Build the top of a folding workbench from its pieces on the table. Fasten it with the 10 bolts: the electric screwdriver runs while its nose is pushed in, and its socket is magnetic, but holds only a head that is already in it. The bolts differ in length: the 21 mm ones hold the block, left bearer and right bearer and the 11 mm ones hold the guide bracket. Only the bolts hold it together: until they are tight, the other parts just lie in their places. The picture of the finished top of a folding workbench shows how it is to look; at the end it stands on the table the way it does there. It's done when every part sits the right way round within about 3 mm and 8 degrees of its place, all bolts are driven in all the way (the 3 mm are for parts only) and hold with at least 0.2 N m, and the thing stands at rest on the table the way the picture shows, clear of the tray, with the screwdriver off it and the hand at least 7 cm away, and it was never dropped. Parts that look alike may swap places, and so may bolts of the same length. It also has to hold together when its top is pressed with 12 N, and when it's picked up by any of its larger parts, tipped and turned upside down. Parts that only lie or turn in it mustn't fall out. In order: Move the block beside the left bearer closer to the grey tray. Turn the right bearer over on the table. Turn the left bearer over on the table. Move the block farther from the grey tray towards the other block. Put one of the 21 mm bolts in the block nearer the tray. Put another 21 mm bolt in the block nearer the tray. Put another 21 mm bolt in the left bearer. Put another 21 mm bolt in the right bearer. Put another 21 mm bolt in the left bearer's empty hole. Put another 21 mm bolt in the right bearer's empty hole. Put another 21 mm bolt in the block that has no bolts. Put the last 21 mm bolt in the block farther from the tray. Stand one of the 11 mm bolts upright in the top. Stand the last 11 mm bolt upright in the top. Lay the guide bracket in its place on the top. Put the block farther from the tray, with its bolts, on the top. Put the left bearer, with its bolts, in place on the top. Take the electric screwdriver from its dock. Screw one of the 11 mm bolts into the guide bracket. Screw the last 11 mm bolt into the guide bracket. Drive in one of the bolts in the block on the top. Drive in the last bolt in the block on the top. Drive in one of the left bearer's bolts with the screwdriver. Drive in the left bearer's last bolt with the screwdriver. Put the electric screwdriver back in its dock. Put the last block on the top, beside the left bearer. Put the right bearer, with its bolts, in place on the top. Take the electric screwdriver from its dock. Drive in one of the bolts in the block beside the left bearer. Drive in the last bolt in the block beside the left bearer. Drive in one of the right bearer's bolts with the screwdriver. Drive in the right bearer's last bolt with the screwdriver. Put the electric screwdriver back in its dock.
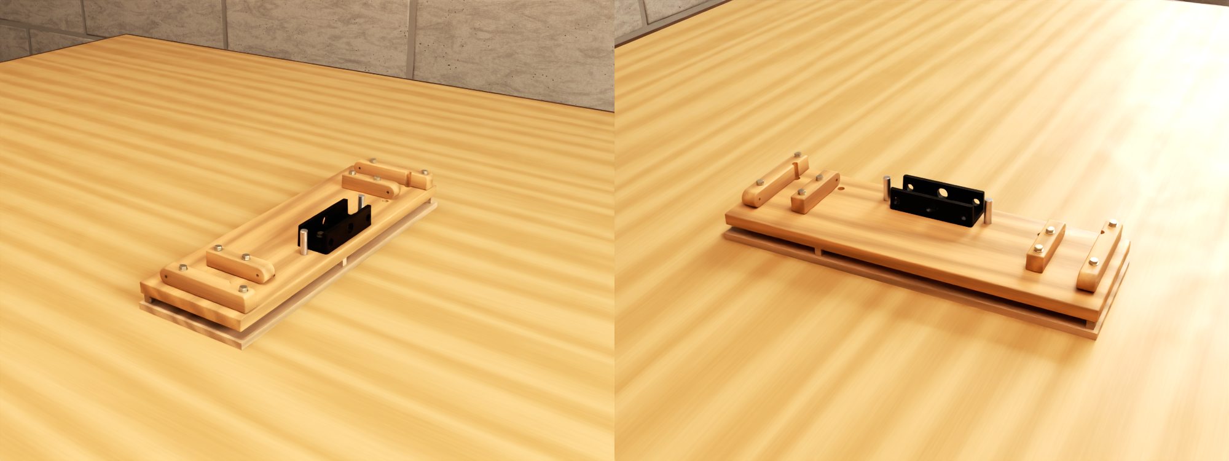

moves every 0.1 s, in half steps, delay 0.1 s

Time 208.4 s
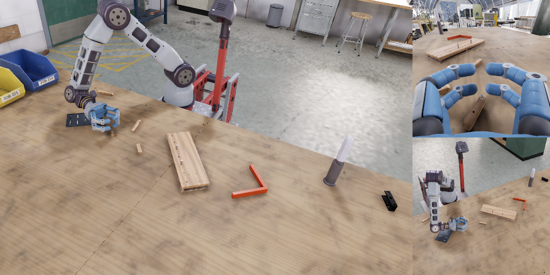C536 R420678501575512435435498424014t518485630i518515631m482514631r482485631e414589567

hold
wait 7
R500498500
hold
hold
hold
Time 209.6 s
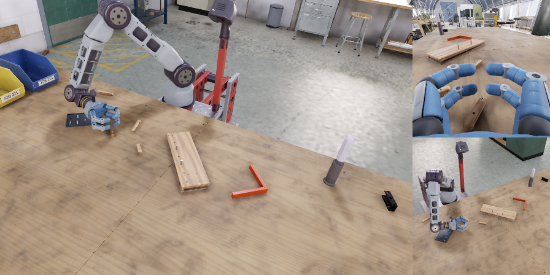C536 R420678501575512435435498424014t518485630i518515631m482514631r482485631e414589567

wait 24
Rt500502500i500498500m500498500r500502500
R500494500i500498499m500497499r500503499
R497486502501500502500t500504498i500494497m500494497r500506497
R489478509506504508500t500505498i500492496m500492496r500508496
R478476515514508514500t500505498
R461480525524512524500t500498501i500503502m500503502r500497502
R446488532530516532500t500497502
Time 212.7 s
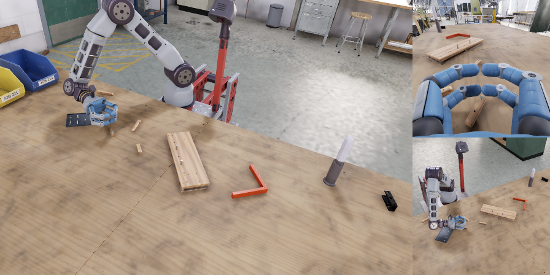C536 R418674503573519434433499426000t518491628i518507627m482507627r482493627e418584571

R437494537537520537500m500505503
R433502538543522538500
R433506538545524538500i500501501
R434512539548524538500
R433520541548522538500
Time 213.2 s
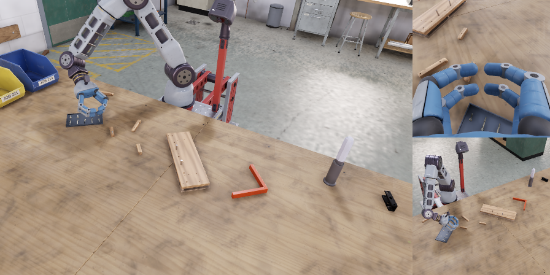C536 R401675513549561437421500439009t518488630i518512630m482512630r482488630e432572582

R430528540550522537500
R430532537547522534500
R434534532546522532500
R444532526538518526500
R459528519531514519500
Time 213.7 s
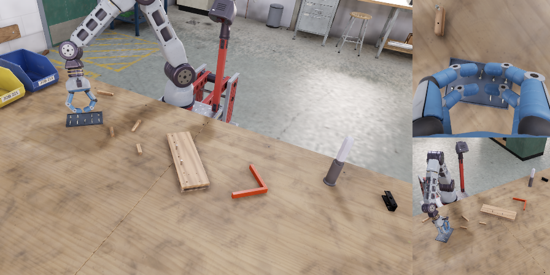C536 R382683524514592465411497455009t518488630i518513631m482512630r482488630e439568583

R477522513519508511500
R489516506509504505500
hold
hold
R500500500501500502500
